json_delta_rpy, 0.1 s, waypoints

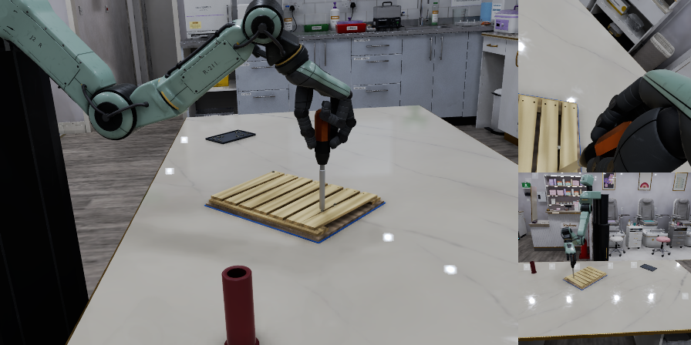R 498 521 177, 0 -4 -100, 26 96 -4, 19, tips 19 37 148, 31 73 149, 7 77 149, -14 51 67. Base. Camera 1287 -96 445, -82 48 -32, 52 85 -5

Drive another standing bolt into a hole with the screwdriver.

{"arm": {"position": {"x": -0.3, "y": 0.2, "z": 1.5}, "rotation": {"roll": -0.6, "pitch": 0.1, "yaw": -0.1}, "grip": 0.03, "thumb": {"thumb_x": 3.9, "thumb_y": 38.0, "thumb_z": -16.0}, "index": {"index_x": -3.5, "index_y": -19.3, "index_z": -8.1}, "middle": {"middle_x": -0.3, "middle_y": -21.5, "middle_z": -10.7}, "ring": {"ring_x": 0.0, "ring_y": 0.1, "ring_z": 0.0}}, "base": {"forward": 0.7, "left": 0.0, "turn_left": 0.0}}
